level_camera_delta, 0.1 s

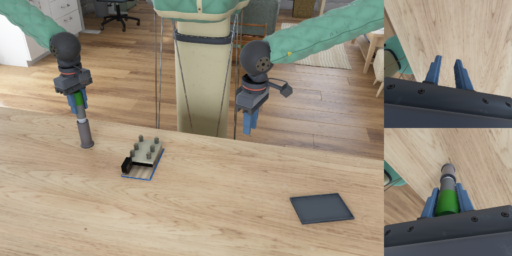R -376 569 980, 2 100 -1, -56 0 -83, 32. L 163 535 809, 0 100 0, -56 0 -83, 26. Base. Camera 721, 0 55 83, 100 0 0

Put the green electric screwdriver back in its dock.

R500499501501500500524 L500500500 B500500500
